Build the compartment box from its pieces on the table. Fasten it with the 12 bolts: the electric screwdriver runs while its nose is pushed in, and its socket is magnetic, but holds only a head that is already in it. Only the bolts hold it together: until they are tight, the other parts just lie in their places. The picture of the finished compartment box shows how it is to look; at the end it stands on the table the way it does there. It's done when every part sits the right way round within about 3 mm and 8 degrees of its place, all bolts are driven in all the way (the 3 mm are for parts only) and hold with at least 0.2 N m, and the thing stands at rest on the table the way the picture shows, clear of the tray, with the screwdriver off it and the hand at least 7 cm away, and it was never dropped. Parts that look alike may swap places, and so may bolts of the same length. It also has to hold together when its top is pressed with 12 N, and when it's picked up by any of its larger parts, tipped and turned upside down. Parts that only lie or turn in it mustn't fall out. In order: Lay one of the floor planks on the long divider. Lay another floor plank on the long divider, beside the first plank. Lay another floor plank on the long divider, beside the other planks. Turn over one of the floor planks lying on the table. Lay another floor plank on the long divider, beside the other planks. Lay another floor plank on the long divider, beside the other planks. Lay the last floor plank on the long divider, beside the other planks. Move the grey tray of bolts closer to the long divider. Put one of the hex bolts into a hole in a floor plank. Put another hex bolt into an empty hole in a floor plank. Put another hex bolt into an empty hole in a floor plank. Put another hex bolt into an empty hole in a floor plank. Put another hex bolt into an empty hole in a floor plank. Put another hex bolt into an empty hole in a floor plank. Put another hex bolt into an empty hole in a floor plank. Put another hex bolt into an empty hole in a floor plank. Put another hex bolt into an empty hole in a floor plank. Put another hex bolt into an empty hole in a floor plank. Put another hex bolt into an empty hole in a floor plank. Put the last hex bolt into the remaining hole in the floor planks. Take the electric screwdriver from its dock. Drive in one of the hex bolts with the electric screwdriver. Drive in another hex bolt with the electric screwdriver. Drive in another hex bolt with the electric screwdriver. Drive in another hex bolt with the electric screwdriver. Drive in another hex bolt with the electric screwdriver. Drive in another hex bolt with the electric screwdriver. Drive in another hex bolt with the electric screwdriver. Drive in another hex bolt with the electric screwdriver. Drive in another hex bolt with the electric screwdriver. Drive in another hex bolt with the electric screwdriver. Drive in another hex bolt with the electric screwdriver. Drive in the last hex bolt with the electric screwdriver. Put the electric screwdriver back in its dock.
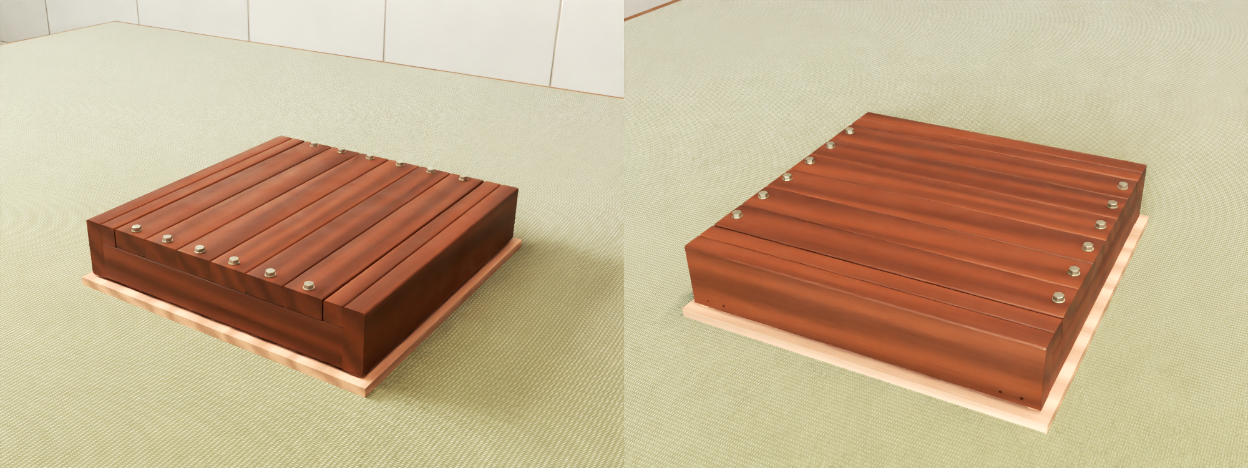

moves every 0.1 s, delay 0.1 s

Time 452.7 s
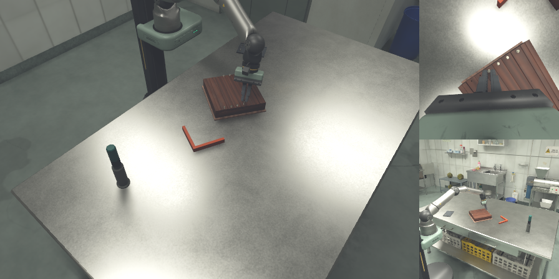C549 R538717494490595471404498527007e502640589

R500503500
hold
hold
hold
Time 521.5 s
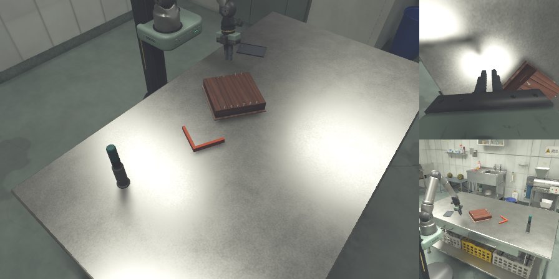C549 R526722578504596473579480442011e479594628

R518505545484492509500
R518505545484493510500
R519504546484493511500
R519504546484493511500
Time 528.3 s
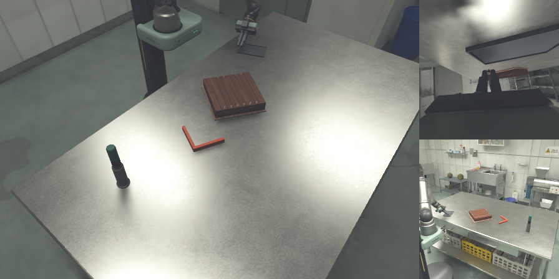C549 R539725609469561427588489453007e509611662

R479494457515503485500
R479493457515504485500
R480493457515505485500
R479493457515505485500
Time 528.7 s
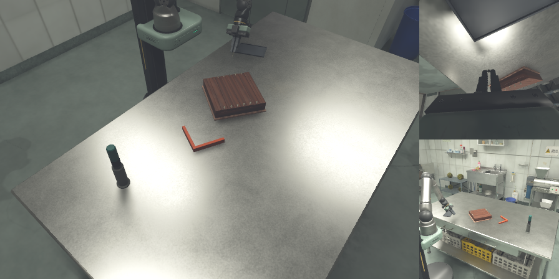C549 R531723592480580443582482446007e498601649

R479494458516504486500e465486464
R478493458516505487500e467490465
R479491458516505487500e468493464
R479491458516505487500e469497462
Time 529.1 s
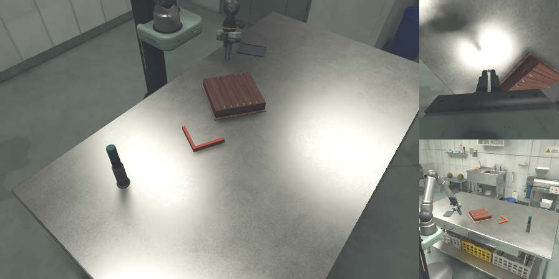C549 R521720574495594465573480435007e483595633

R480490457517505487500e471502462
R479490457517505487500
R479491458517505487500
R479491459518505488500
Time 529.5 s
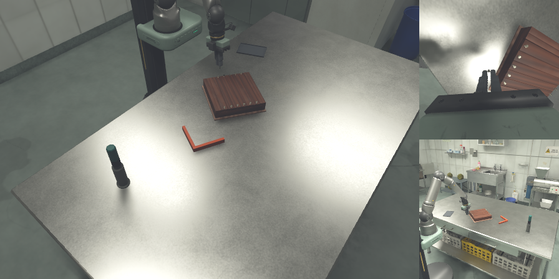C549 R512716555512599489564484425007e470595616

R480492461517504490500e483518460
R485501472512503493500
R493511487506502496500
R498510496
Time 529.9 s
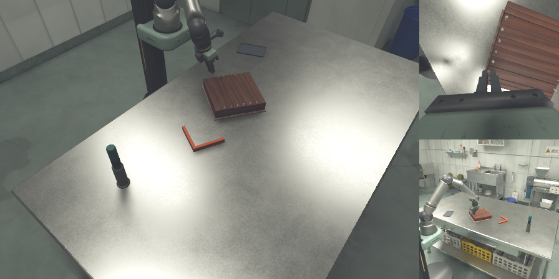C549 R504713539527596511557494418007e462602600

hold
hold
hold
hold
hold
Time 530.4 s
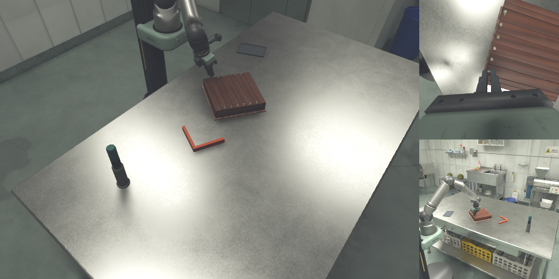C549 R503716538528595512556494417007e462604597

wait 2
R500501500
R500503500
R500504500
R500504501
R501503501
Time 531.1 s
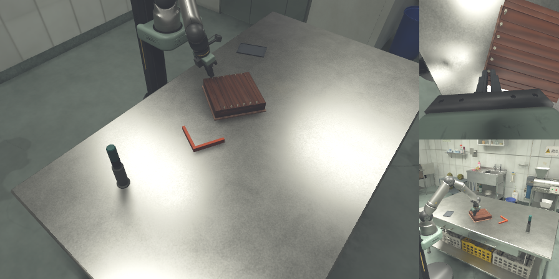C549 R503717538528595512556494417007e462604597

R501503500
hold
R500503501
R500503501
